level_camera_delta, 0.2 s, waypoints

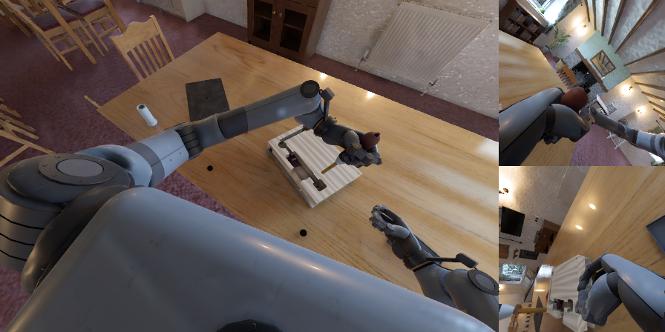R 377 527 123, -75 -1 66, 55 56 62, 0, tips 18 39 107, 24 50 109, 6 43 72, -13 41 64. L 270 350 174, 2 3 -100, -99 -12 -3, 0, tips 39 -59 104, 24 -37 71, 6 -35 70, -12 -32 65. Base. Head 21 62. Camera 648, 0 88 47, 100 0 0

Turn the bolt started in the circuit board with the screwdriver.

R500500500500500500500t500500500i500500500m500500499r500500500 L471522527503510505500t498495498i499493485m502490487r501488490
